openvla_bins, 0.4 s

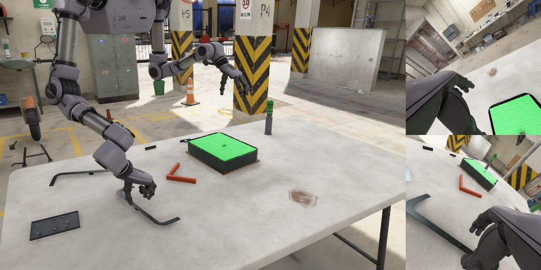R -221 220 1024, -3 94 34, 72 -21 66, 47, tips 15 16 124, 23 76 125, 5 80 125, -11 41 62, -27 38 56. L 136 -191 1362, 7 95 31, -76 -15 63, 96, tips 15 13 122, 26 -106 124, 5 -106 125, -16 -106 122, -40 -102 103. Base. Camera 641, -1 -93 -37

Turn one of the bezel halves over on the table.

128 143 134 128 128 128 110 128 130 128 128 126 128 128 126 128 128 128 128 128 128 128 128 128 128 128 128 128 255 128 128 128 128 128 128 128 128 128 128 128 128 128 128 128 128 128 128
